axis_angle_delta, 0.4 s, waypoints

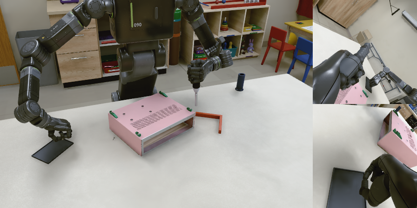R 296 -451 34, 1 0 -100, -31 95 0, 0, tips 17 39 106, 19 52 108, 6 43 70, -10 41 62, -21 39 56. L 339 67 314, -34 -94 -4, -94 34 7, 0, tips 65 -95 80, 22 -38 73, 5 -31 65, -11 -30 65, -29 -45 76. Base. Camera 1318 -379 792, -81 28 -52, 32 95 0

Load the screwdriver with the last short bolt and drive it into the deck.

right position: 4.3 13.3 4.6; rotation: 0.02 -0.77 -0.64 3.1; thumb: 0.0 0.2 0.0; index: 0.0 -0.2 -0.1; middle: 0.0 0.0 0.0; ring: 0.0 0.0 0.0; little: 0.0 0.0 0.0
left position: 4.2 1.8 -7.3; rotation: 0.77 0.58 -0.28 25.2; thumb: 0.0 0.0 0.0; index: 0.0 -0.1 -0.4; middle: 0.0 -0.4 -0.4; ring: 0.0 -0.2 -0.3; little: 0.0 0.0 -0.2
base: 0.0 0.0 0.0
